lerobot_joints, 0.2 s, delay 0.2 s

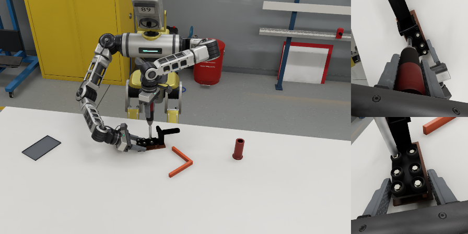R joints 48 20 -50 61 -72 78 -86, 483 -13 16, -24 85 -46, 96 27 0, 58. L joints 113 14 -108 84 -65 81 133, 460 25 185, -1 0 -100, 93 -37 0, 33. Torso joints 326. Base. Camera 1684 150 1055, -81 -1 -59, -3 100 2
{"right_j1.pos": 48.2, "right_j2.pos": 20.0, "right_j3.pos": -50.1, "right_j4.pos": 60.7, "right_j5.pos": -71.9, "right_j6.pos": 78.2, "right_j7.pos": -86.5, "right_grip.pos": 53, "left_j1.pos": 113.3, "left_j2.pos": 14.1, "left_j3.pos": -108.3, "left_j4.pos": 84.0, "left_j5.pos": -65.4, "left_j6.pos": 80.9, "left_j7.pos": 132.6, "left_grip.pos": 30, "t1.pos": 326.0, "forward.pos": 0.0, "left.pos": 0.0, "turn_left.pos": 0.0}

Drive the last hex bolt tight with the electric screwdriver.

{"right_j1.pos": 48.2, "right_j2.pos": 20.1, "right_j3.pos": -50.2, "right_j4.pos": 60.8, "right_j5.pos": -72.1, "right_j6.pos": 78.0, "right_j7.pos": -86.3, "right_grip.pos": 41, "left_j1.pos": 114.3, "left_j2.pos": 13.9, "left_j3.pos": -109.0, "left_j4.pos": 84.4, "left_j5.pos": -65.1, "left_j6.pos": 80.7, "left_j7.pos": 139.5, "left_grip.pos": 9, "t1.pos": 325.8, "forward.pos": 0.0, "left.pos": 0.0, "turn_left.pos": 0.0}
